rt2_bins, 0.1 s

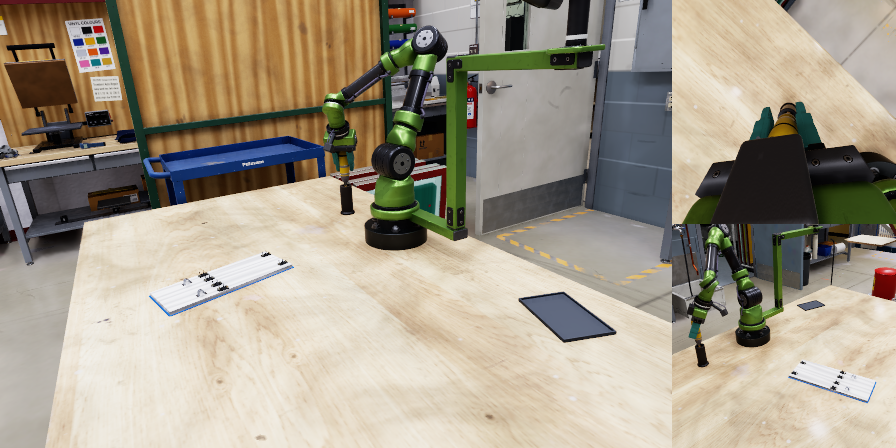R -5 -301 155, -25 -33 -91, -79 61 0, 33. Camera 621 1013 473, -38 -86 -33, -90 43 -8

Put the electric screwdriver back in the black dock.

0 128 128 126 128 128 128 255
